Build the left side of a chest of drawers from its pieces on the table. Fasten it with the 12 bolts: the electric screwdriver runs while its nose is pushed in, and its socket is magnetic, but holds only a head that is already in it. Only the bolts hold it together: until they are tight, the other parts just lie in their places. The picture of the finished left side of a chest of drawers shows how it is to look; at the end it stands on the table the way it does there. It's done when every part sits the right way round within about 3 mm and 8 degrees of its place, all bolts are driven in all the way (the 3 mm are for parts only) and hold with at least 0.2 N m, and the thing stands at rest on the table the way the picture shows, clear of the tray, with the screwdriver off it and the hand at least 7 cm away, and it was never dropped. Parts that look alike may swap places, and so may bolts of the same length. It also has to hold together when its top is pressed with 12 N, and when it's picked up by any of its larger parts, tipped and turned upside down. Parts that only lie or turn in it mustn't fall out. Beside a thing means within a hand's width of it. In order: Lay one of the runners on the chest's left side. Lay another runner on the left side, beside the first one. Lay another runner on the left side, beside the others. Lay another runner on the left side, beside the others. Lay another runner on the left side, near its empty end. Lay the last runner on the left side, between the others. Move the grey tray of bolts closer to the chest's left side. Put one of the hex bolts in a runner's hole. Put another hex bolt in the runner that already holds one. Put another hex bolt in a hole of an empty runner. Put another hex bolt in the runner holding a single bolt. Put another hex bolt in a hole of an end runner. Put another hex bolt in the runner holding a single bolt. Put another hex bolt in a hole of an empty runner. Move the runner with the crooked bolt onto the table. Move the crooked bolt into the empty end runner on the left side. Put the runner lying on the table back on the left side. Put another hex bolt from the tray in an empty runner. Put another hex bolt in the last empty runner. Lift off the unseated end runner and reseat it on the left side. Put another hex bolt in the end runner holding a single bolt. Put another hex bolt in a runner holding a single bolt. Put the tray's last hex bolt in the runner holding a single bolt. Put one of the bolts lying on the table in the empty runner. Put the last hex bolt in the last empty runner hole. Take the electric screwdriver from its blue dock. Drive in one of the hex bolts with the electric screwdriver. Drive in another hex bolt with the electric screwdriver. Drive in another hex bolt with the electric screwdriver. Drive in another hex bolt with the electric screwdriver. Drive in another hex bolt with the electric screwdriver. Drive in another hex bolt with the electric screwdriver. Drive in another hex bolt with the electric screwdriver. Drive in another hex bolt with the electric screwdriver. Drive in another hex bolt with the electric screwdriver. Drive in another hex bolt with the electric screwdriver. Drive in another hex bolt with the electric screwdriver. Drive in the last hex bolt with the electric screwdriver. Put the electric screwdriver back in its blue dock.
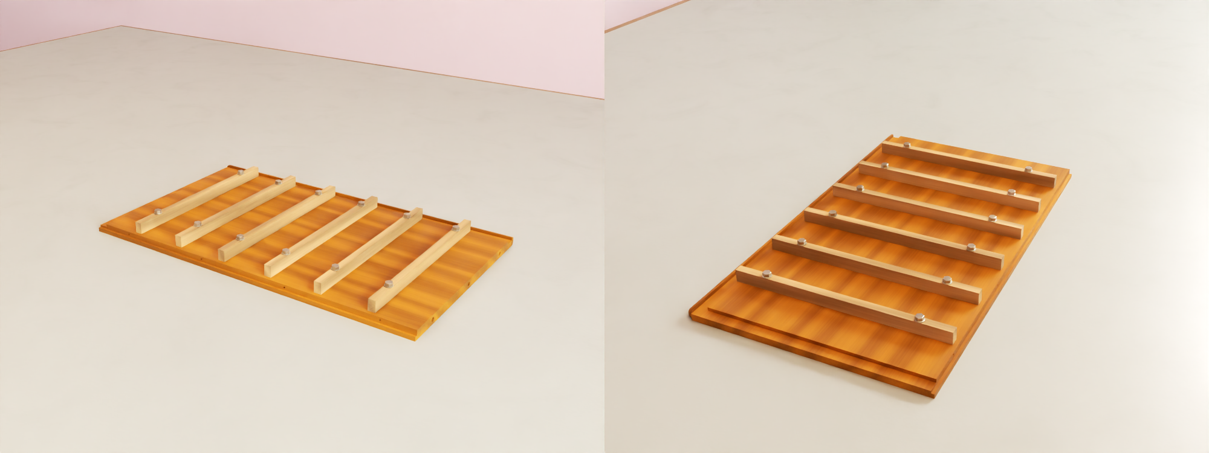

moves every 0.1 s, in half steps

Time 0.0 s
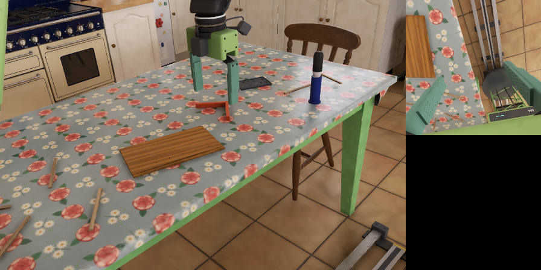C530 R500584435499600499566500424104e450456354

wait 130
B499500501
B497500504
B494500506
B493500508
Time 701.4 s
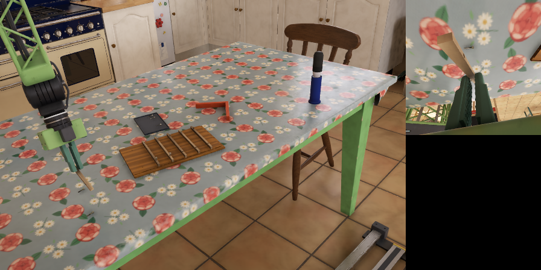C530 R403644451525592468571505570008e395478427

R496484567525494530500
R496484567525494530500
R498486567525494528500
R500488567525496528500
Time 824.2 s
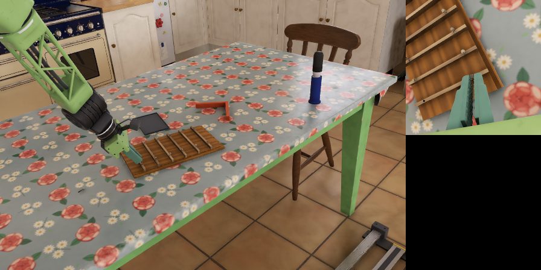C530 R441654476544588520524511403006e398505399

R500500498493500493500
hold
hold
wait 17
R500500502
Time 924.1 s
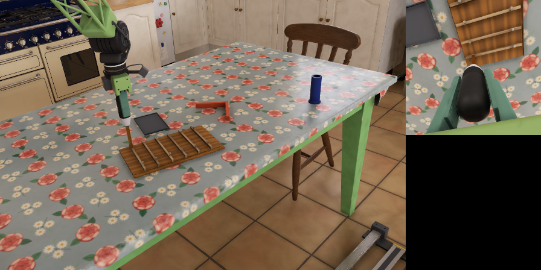C530 R429625500497600504544505410036e414487412

R514514473515500508500
R515514469516502510500
R515514469513500506500
R515514467513500506500
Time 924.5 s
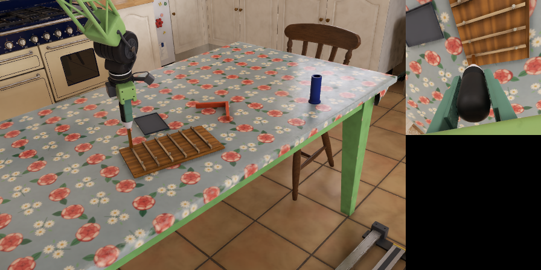C530 R431626496489598519543522412036e419481405

R515514467511500506500
R513514470507500503500
R512512476504500501500
R506508485
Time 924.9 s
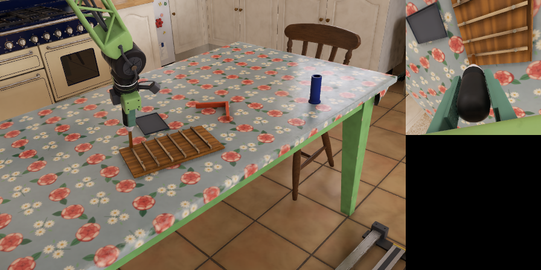C530 R434627491481592534541539418036e424478401

R501502494495502497500
R498494500
R502486502496500499500
R505476505491498497500
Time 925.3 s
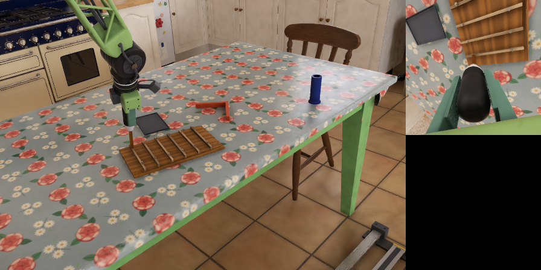C530 R434626491483593532541536416036e424477400

R508470511487500494500
R510470523482500491500
R512476535478500487500
R513480544473500486500
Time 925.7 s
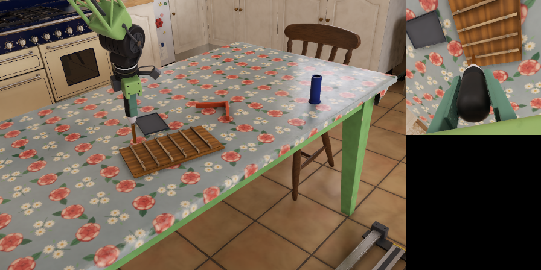C530 R436620495489597519543522413036e421478402

R513484546471500484500
R512492541474500488500
R511494529482500491500
R506496515491500495500
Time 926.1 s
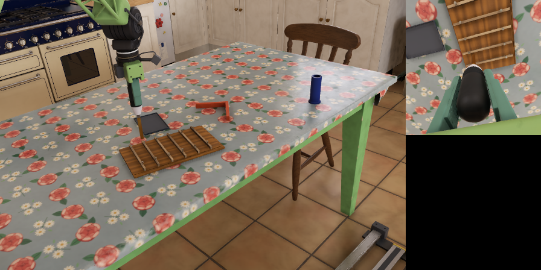C530 R439617502497600502544503410036e419486411

hold
hold
hold
hold
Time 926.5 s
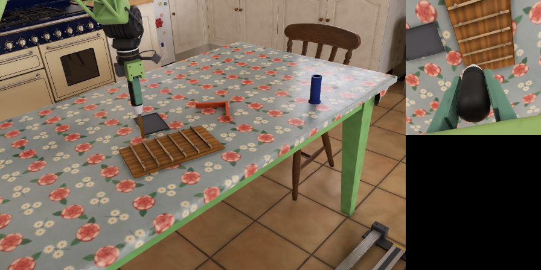C530 R439617504499600500544501410036e419487412

hold
hold
hold
hold
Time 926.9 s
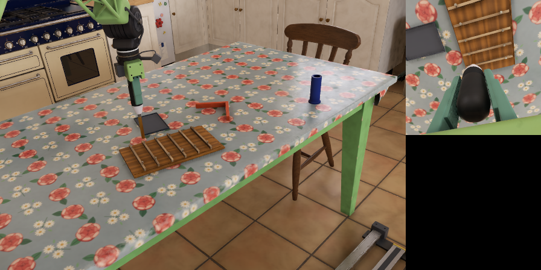C530 R439617504499600500544501410036e419487412

hold
hold
hold
hold
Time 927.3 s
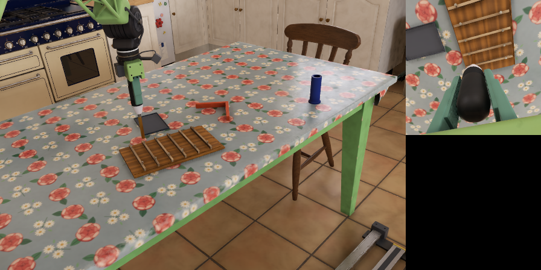C530 R439617504499600500544501410036e419487412

hold
hold
hold
hold
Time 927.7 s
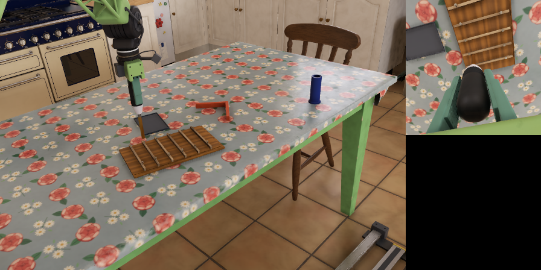C530 R439617504499600500544501410036e419487412

hold
hold
hold
hold
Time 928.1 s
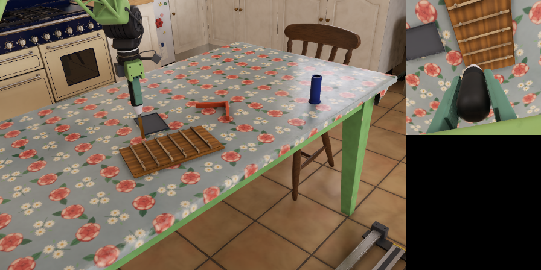C530 R439617504499600500544501410036e419487412

hold
hold
hold
hold
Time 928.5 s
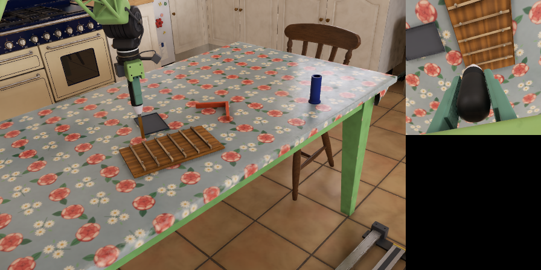C530 R439617504499600500544501410036e419487412

hold
hold
hold
hold
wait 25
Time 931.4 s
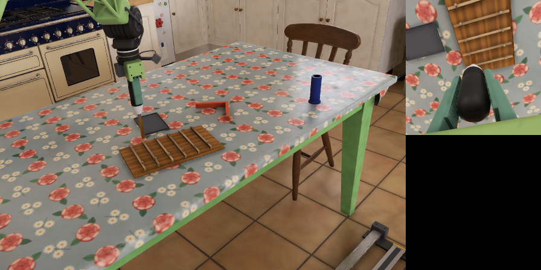C530 R439617504499600500544501410036e419487412

R499502506
R498508512
R496514515
R496514515
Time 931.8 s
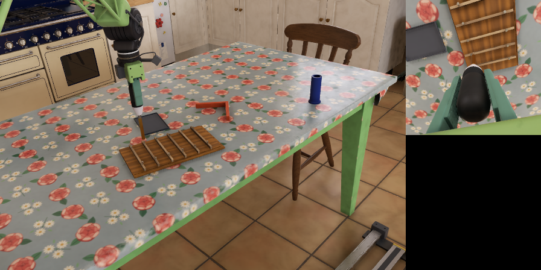C530 R439619506499600500544501410036e419489414

R498512511
R499510504
hold
hold
hold
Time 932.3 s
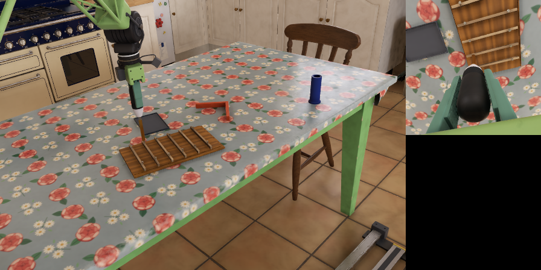C530 R439621507499600500544501410036e418491415

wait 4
R500500500
R500504502
hold
R500502502
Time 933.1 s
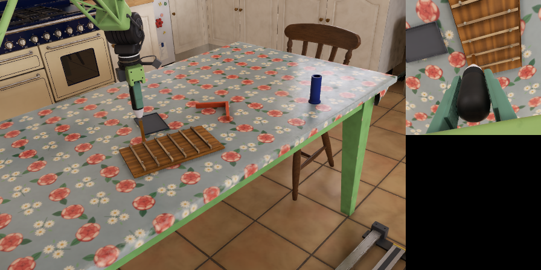C530 R439622507499600500544501410036e419492416

hold
R500500500
hold
hold
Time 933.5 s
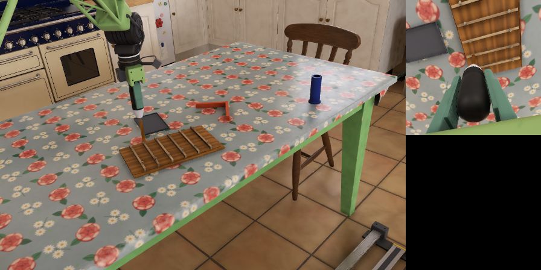C530 R439622507499600500544501410036e419492416

hold
hold
hold
hold
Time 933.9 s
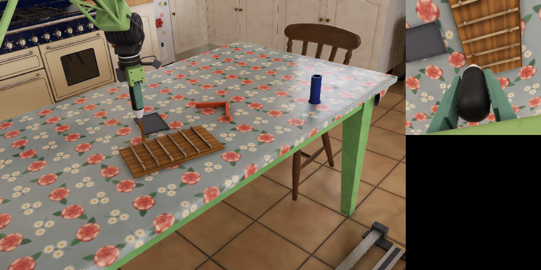C530 R439622507499600500544501410036e419492416

hold
hold
hold
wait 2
R500502498
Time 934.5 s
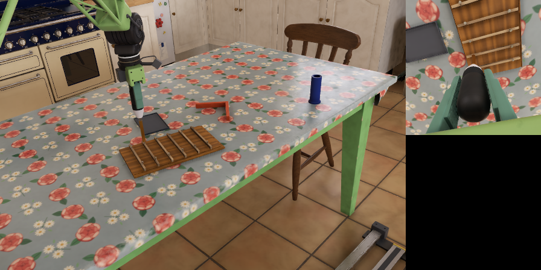C530 R439622507499600500544501410036e419492416

R500504498
R500504500
R500508502
hold
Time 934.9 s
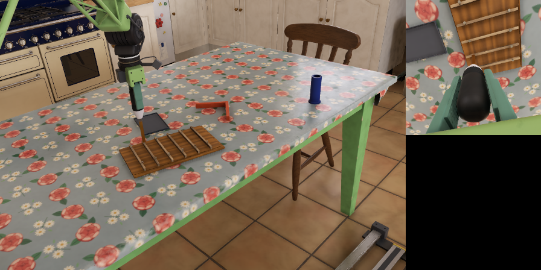C530 R439623507499600500544500410036e419492416

R500508500
hold
R500504500
hold
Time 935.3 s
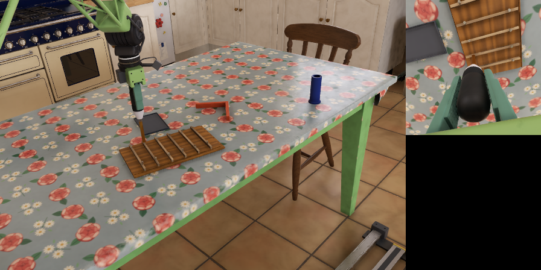C530 R439623507499600500544500410036e419492416

R500506502
hold
hold
hold
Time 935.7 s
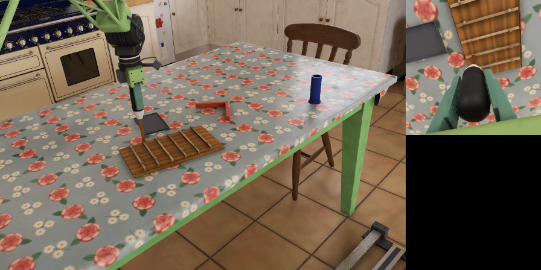C530 R439623507499600500544500410036e419493416

hold
hold
R500506500
R500508500
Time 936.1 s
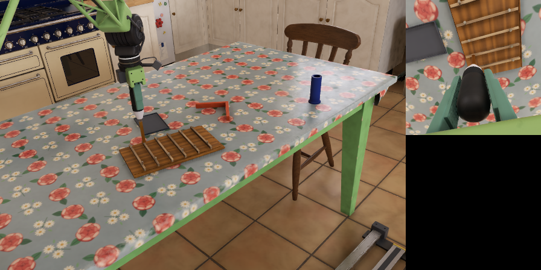C530 R439623507499600500544500410036e419493416

hold
R500508502
hold
R500508502
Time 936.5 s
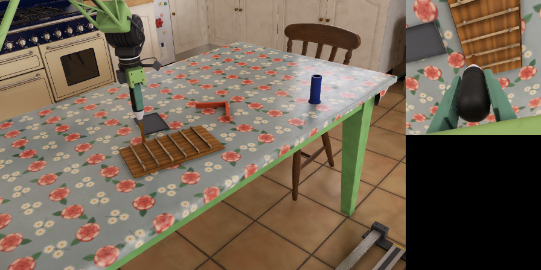C530 R439624507499600500544500410036e419493416

R500508500
hold
R498508500
R500510502
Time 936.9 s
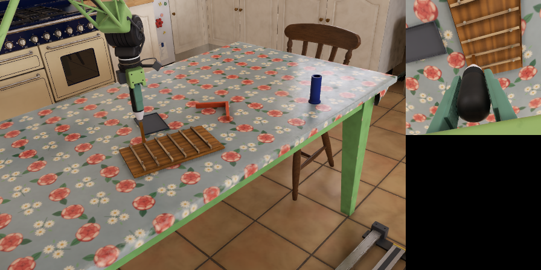C530 R439624507499600500544500410036e419493416

hold
R500508502
hold
hold
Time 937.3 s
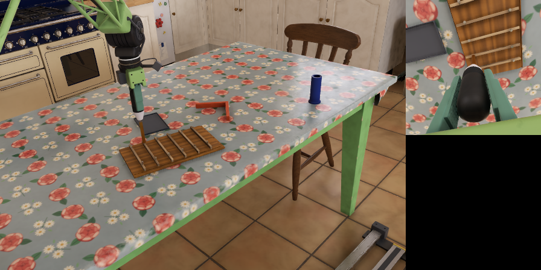C530 R439624507499600500544500410036e419493417

hold
hold
R500512500
R500516500
